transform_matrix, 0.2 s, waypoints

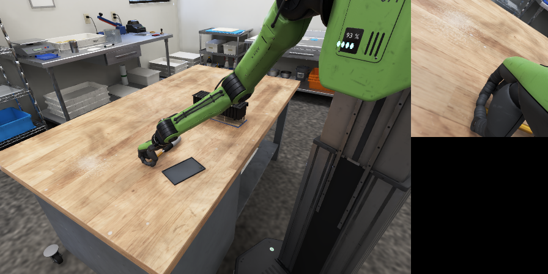R 378 -542 0, 8 1 -100, 37 -93 2, 0, tips 17 38 106, 20 51 108, 7 44 65, -10 42 58. Base. Camera 570 203 606, -45 -71 -54, -84 54 0
matrix: 0.926 0.369 0.085 0.378 0.369 -0.929 0.012 -0.542 0.083 0.021 -0.996 0.000; gripper: 0.000; thumb: 0.017 0.038 0.106; index: 0.020 0.051 0.108; middle: 0.007 0.044 0.065; ring: -0.010 0.042 0.058
base: 0.000 0.000 0.000

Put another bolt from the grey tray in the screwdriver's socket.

matrix: 0.926 0.366 0.089 0.377 0.367 -0.930 0.007 -0.543 0.085 0.026 -0.996 -0.001; thumb: 0.018 0.042 0.104; index: 0.019 0.048 0.105
